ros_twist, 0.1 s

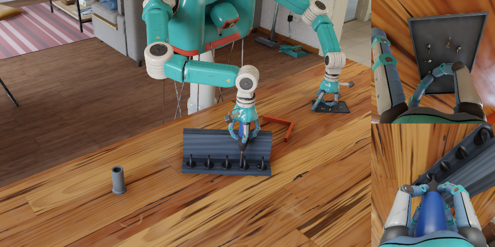R 524 -336 908, 1 1 -100, -75 66 -1, 28, tips 0 -20 123, 20 0 122, 0 21 123, -22 0 122. L 480 296 762, 0 0 -100, 100 -9 0, 4, tips 0 9 111, 96 0 109, 0 -9 111, -94 0 110. Base. Camera 1241 -1269 1702, -62 57 -54, 68 73 0

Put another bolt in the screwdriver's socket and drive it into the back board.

right_twist: {linear: {x: 0.000, y: 0.000, z: 0.000}, angular: {x: 0.00, y: 0.00, z: 0.00}}
right_gripper: {position: 0.013}
right_thumb: {thumb_x: 0.000, thumb_y: 0.000, thumb_z: 0.000}
right_index: {index_x: 0.000, index_y: 0.000, index_z: 0.000}
right_middle: {middle_x: 0.000, middle_y: 0.000, middle_z: 0.000}
right_ring: {ring_x: 0.000, ring_y: 0.000, ring_z: 0.000}
left_twist: {linear: {x: -0.001, y: 0.004, z: -0.006}, angular: {x: 0.00, y: 0.00, z: 0.00}}
left_gripper: {position: 0.005}
left_thumb: {thumb_x: 0.000, thumb_y: 0.000, thumb_z: 0.000}
left_index: {index_x: 0.000, index_y: 0.000, index_z: 0.000}
left_middle: {middle_x: 0.000, middle_y: 0.000, middle_z: 0.000}
left_ring: {ring_x: 0.000, ring_y: 0.000, ring_z: 0.000}
cmd_vel: {linear: {x: 0.000, y: 0.000}, angular: {z: 0.00}}
